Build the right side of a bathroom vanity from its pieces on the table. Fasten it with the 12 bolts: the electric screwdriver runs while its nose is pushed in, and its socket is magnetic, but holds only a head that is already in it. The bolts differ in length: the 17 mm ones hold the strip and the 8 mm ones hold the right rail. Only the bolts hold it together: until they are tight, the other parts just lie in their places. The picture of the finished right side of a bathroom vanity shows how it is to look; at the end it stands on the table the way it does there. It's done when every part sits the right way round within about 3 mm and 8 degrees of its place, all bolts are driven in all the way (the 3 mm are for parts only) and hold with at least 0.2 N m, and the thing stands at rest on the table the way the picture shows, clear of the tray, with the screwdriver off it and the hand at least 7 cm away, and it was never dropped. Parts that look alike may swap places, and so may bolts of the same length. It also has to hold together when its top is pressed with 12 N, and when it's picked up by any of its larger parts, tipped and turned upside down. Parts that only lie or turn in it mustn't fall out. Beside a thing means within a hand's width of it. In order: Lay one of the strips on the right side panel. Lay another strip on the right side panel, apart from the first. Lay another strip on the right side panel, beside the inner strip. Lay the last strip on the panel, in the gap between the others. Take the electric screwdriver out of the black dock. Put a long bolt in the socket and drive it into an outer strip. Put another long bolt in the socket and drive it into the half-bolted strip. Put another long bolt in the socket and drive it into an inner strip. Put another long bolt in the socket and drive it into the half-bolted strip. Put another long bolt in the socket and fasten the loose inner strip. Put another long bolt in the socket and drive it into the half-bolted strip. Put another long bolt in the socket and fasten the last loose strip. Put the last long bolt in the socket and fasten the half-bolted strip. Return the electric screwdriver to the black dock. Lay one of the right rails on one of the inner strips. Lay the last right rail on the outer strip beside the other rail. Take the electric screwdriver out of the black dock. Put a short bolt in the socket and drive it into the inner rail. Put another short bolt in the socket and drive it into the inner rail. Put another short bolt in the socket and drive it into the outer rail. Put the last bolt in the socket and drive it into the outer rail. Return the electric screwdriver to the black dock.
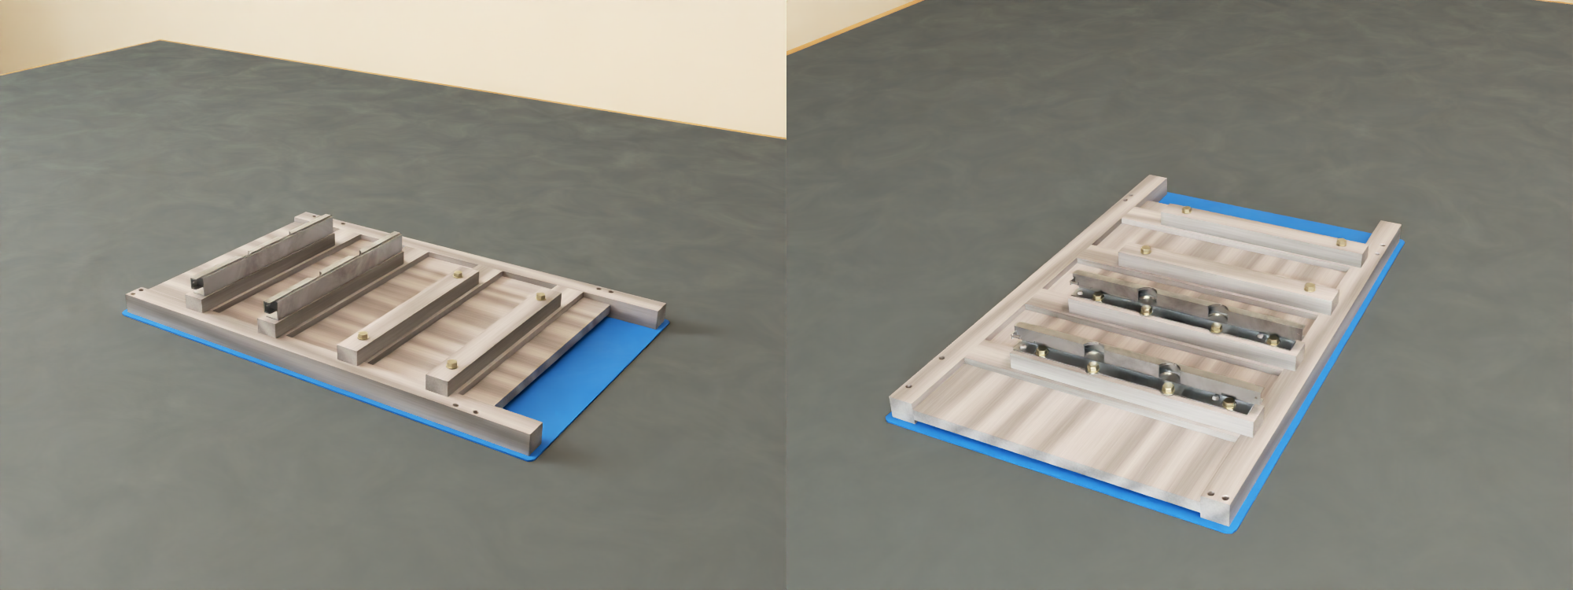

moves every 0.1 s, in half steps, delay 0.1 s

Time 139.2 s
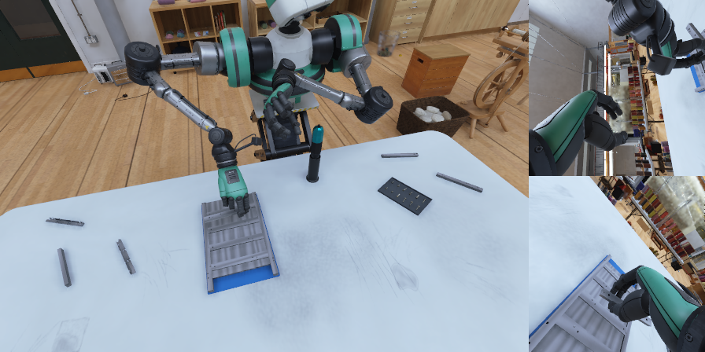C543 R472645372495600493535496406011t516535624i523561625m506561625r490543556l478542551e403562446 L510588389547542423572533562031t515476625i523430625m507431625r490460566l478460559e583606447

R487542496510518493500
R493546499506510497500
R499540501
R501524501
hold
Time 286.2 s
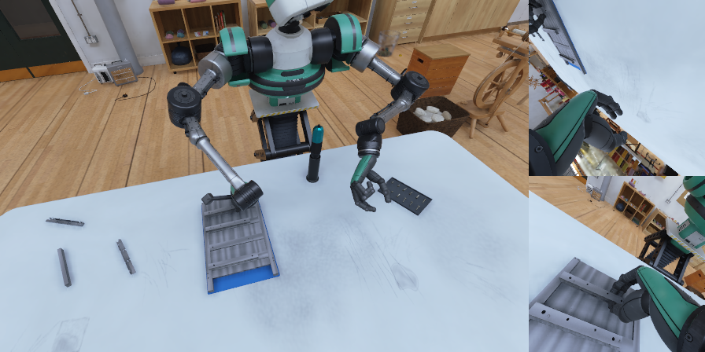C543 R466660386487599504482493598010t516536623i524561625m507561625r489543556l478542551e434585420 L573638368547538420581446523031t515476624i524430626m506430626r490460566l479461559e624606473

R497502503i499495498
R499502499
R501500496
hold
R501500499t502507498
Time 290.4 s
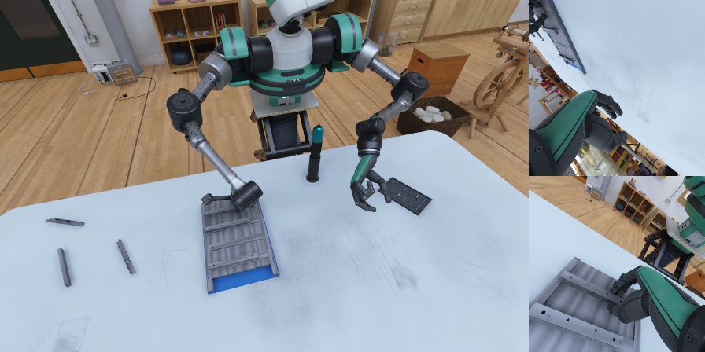C543 R466660386487599504482493598015t516533624i524563626m506563625r490543556l478542550e433590421 L573638368547538420581446523031t515476624i524430626m506430626r490460566l479461559e624606473

Rt500498500
Rt500498500r501497504l500498505
Rt500498500r501498507
Rl500499505
Rr500500506l500499504
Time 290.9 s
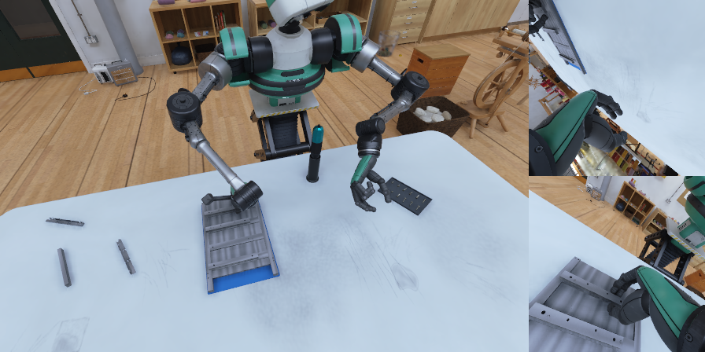C543 R466660386487599504482493598019t516531624i524565626m506565625r490541559l479541553e433590421 L573638368547538420581446523031t515476624i524430626m506430626r490460566l479460559e624606473

Rl500499504
hold
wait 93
R500498500t499498501i500501500m500501500
L500496503501496501500
R500496500t500497500i500502500m500502500e501492499 L503492506503494506500
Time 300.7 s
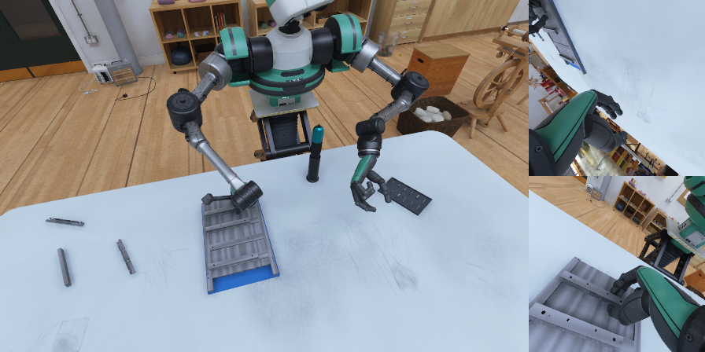C543 R466660386487599504482493598021t515529624i524565626m506565625r490540566l478539560e433590421 L573638368547538420581446523031t515476624i524430626m506430626r490460566l479460559e624606473

Rt500497500i500503500m500503500 L505488510505492510500
R500496500 L508486512505488513500
R501480501t500498500e496484499 L509484517505484515500
R500458500m500501500e491464497 L510484515506484517500
R499434499t500499500i500501500m500501500e490444499 L510482515508484518500
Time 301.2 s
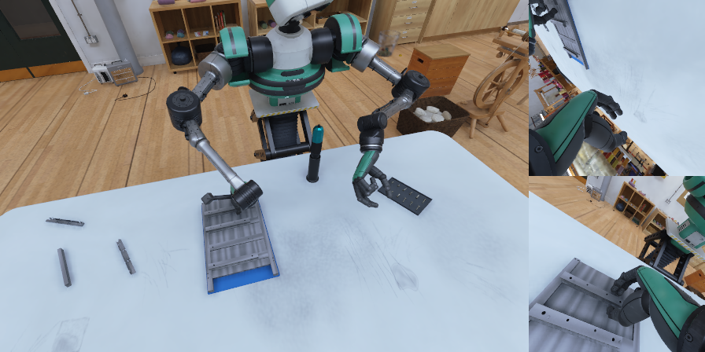C543 R466660386487599504482493598028t515526625i524568626m507568625r490540566l478539560e433588421 L575636371550544425583451527031t515476624i524430626m506430626r490460566l479460559e625605474

R497422497500504500500t500499500e492434500 L510480515508484518500
R497432497499512499500e493442502 L512478517508482518500
R497456497497522500500e493462505 L512482517508482518500
R497476494499532501500 L512482514508482518500
R497486492499536501500 L510484512506484517500
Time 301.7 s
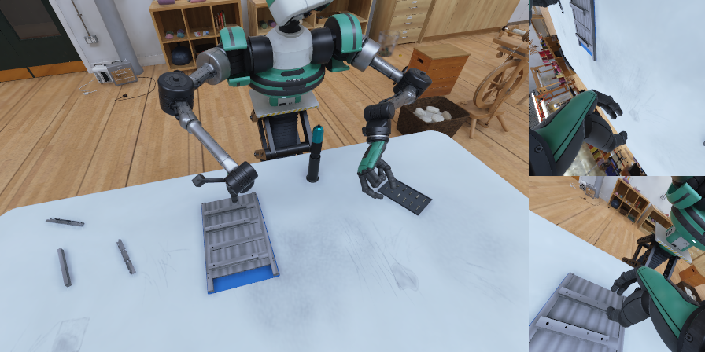C543 R466643386487599504490495599030t515524625i524569626m507569625r490540566l478539560e431574421 L578631376552558438585464538031t515476624i524430626m506430626r490460566l479460559e626603476

R498494493499538499500 L510486512508484515500
R500492492496538499500 L512484514509482517500
R497492492497538500500 L512482517508482518500
R497492492497538500500 L513482518508484518500
R498492493497538500500 L513482518506484517500
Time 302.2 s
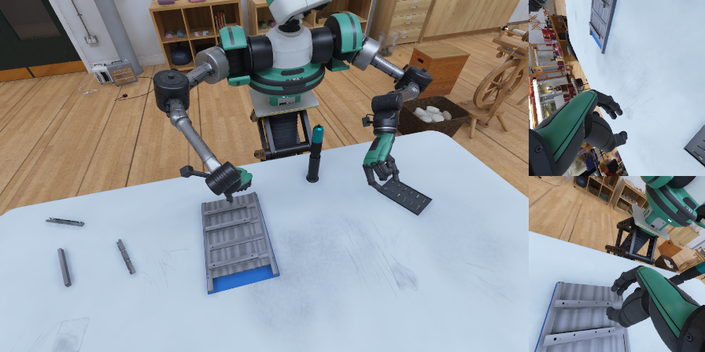C543 R466640384488599506524497597030t515524625i524569626m507569625r490540566l478539560e428574423 L581628380551570450583474549031t515476624i524430626m506430626r490460566l479460559e628602478

R500492492497536500500 L512482517506484517500
R500492492497536497500 L512484517508482518500
R498492490496538499500e478492512 L513484515508482518500
R497492492497538500500 L513484515508484518500
R498492493497536500500 L512484514506484517500
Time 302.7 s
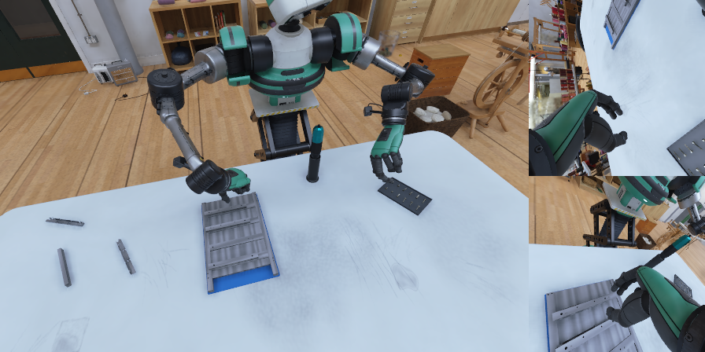C543 R465639381491599507555499584030t515524625i524569626m507569625r490540566l478539560e422574426 L584624385545581462578484560031t515476624i524430626m506430626r490460566l479460559e630601480

R498492493497536500500 L513482515508482515500
R498492493496538499500 L513482515509482517500
R498492493496538499500 L513482515508484518500
R498492493497538500500 L513482515508484518500
R498492493497538500500 L512484517506484517500
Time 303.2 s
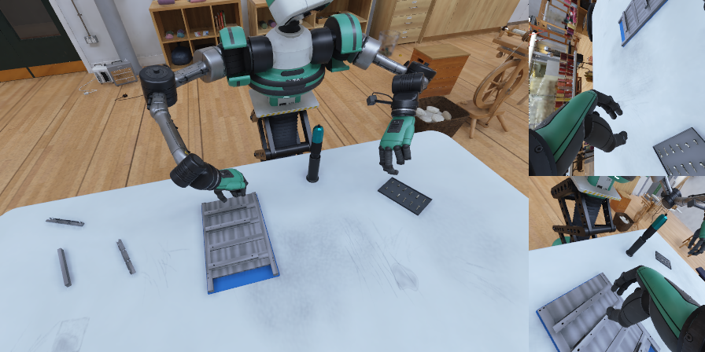C543 R465637379493600507580501561030t515524625i524569626m507569625r490540566l478539560e416573431 L587620389537589474570491571031t515476624i524430626m506430626r490460566l479460559e632600483

R498492493496536499500 L513484515506482517500
R498492493496536499500 L515486516508482518500
R497492492499538499500 L515484516508484518500
R497492492499538499500 L515484516509484517500
R498492493497538500500 L513484518509484517500
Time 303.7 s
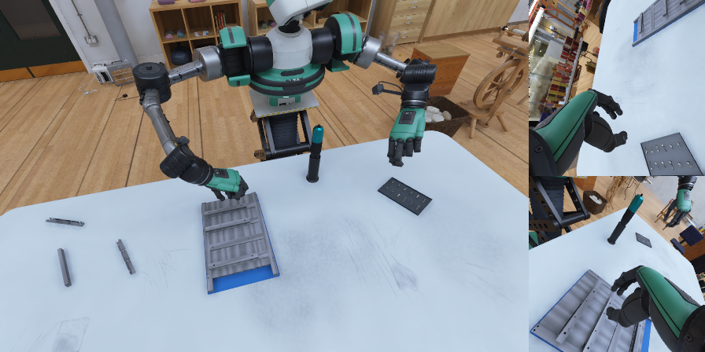C543 R465635377496600506595502531030t515524625i524569626m507569625r490540566l478539560e409573436 L590616393525596485560497580031t515476624i524430626m506430626r490460566l479460559e634598486

R498492493497536500500 L515484516508482518500
R498492493496536499500 L512484517506482517500
R498492493496538499500 L513484515506484517500
R498492493497538500500 L513484518508484518500
R500492492497538500500 L513486515508484515500
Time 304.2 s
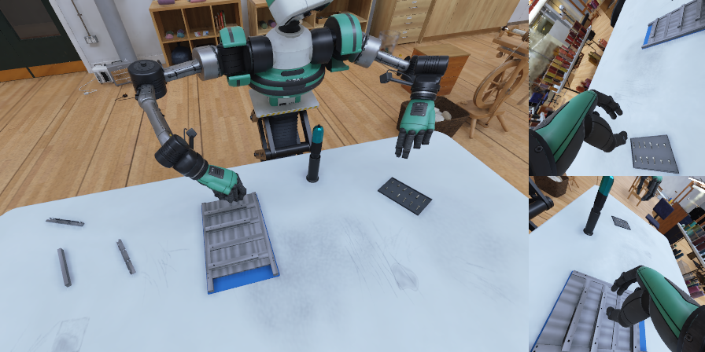C543 R465633375498600505600502501030t515524625i524569626m507569625r490540566l478539560e404573443 L592613398513599494548499588031t515476624i524430626m506430626r490460566l479460559e636597490

R500492492497536500500 L510490512506486514500
R498492493497536500500 L509492508505490510500
R498492493497538500500 L506494505505494507500
R498492493496538499500 L503496503
R497492492496536499500
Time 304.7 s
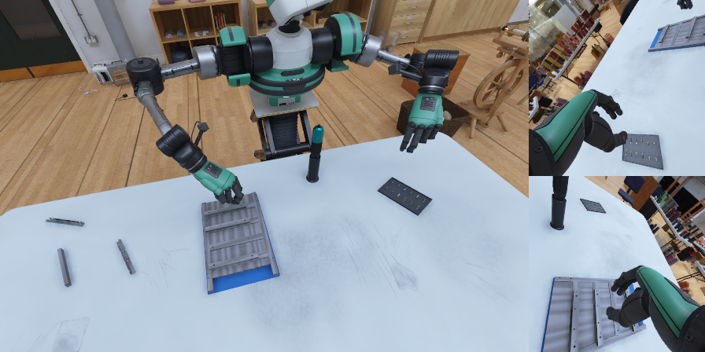C543 R464631373499600503593502464030t515524625i524569626m507569625r490540566l478539560e400573449 L595610401500600500538500593031t515476624i524430626m506430626r490460566l479460559e637596493

R498494493497536500500
R498494493497534500500
R500494494497528500500
R498496496497520500500
R500498497499512501500
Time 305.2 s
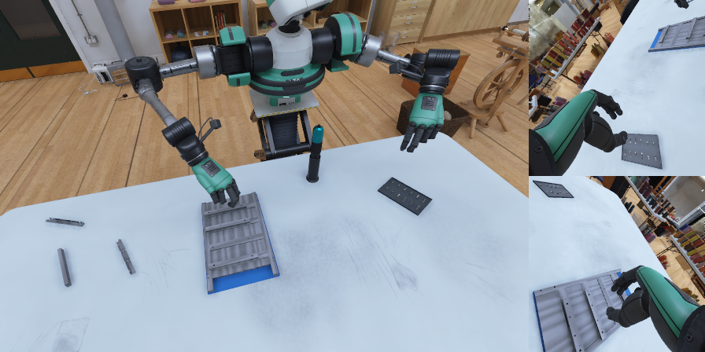C543 R464629371500600501578500437030t515524625i524569626m507569625r490540566l478539560e397574453 L595610401500600501537499593031t515476624i524430626m506430626r490460566l479460559e637596493

hold
R501498501500500500500
hold
hold
R500500500
B500498500
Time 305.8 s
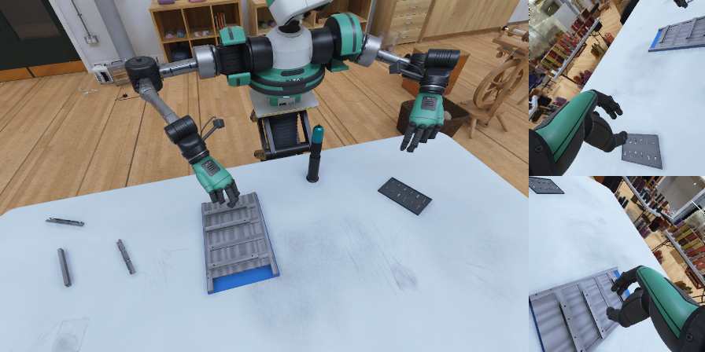C543 R464629370500600500575500433030t515524625i524569626m507569625r490540566l478539560e397574454 L595610401500600501537499593031t515476624i524430626m506430626r490460566l479460559e637596493

B500492500
B500484500
B500475500
B500468500
B499460500
